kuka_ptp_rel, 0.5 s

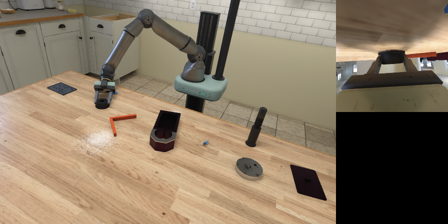R joints 50 53 4 95 82 56 38, 584 -309 23, 76 41 -50, -48 88 0, 59. Torso joints 430. Base. Camera 1339 419 617, -77 -34 -53, -45 89 8

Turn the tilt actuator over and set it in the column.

PTP_REL {A1 -7.71, A2 -4.61, A3 -6.83, A4 -3.06, A5 -13.20, A6 -3.00, A7 14.58}
GRIP(49.2)
